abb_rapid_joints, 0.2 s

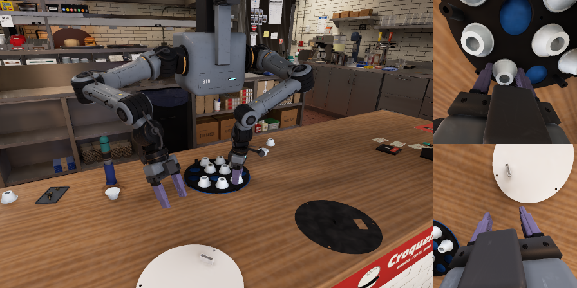R joints 56 71 -62 99 -63 -9 83, 527 -399 149, 36 18 -92, 46 -89 0, 62. L joints 82 0 -116 95 -62 -7 49, 336 -52 29, -5 -5 -100, -70 71 0, 54. Torso joints 416. Base. Camera 1168 -594 597, -82 43 -38, 47 88 0
T_ROB_R: MoveAbsJ [55.5,70.7,-62.1,98.7,-62.6,-9.4,83.1], vmax, fine, tool0;
T_ROB_R: g_MoveTo 61.6;
T_ROB_L: MoveAbsJ [82.0,-0.1,-116.0,95.2,-61.8,-7.3,48.7], vmax, fine, tool0;
T_ROB_L: g_MoveTo 53.6;
Set_torso [415.6];
Set_base [0.0,0.0,0.0];

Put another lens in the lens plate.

T_ROB_L: MoveAbsJ [82.2,-2.0,-116.7,94.8,-63.6,-9.0,50.7], vmax, fine, tool0;
T_ROB_L: g_MoveTo 37.6;
Set_base [-0.1,-0.1,0.0];
